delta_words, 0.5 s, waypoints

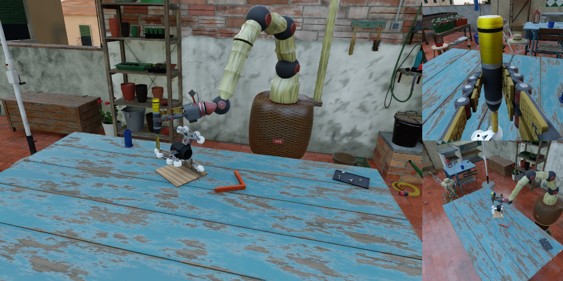R -220 401 1126, -97 20 -11, -11 0 99, 30. Base. Camera 664, 1 41 91, 100 -2 0

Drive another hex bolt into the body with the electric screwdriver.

R up 32 away 1 tipaway 0 close 30 B500500500
